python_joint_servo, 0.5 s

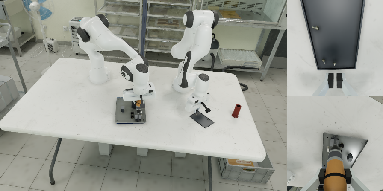R joints 5 38 43 96 -23 66 -145, 541 56 186, -16 -7 -98, 34 -94 1, 35. L joints -9 12 -4 164 7 4 -160, 389 452 43, 0 0 -100, 65 -76 -1, 5. Camera 1648 196 1075, -80 -8 -60, -13 99 4
right.servo_j([0.080, 0.656, 0.743, 1.684, -0.396, 1.154, -2.538])
right.gripper.move(0.035)
left.servo_j([-0.165, 0.205, -0.071, 2.867, 0.126, 0.068, -2.786])
left.gripper.move(0.005)

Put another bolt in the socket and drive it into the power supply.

right.servo_j([0.081, 0.662, 0.740, 1.687, -0.400, 1.145, -2.537])
right.gripper.move(0.000)
left.servo_j([-0.163, 0.205, -0.073, 2.867, 0.125, 0.068, -2.785])
left.gripper.move(0.008)
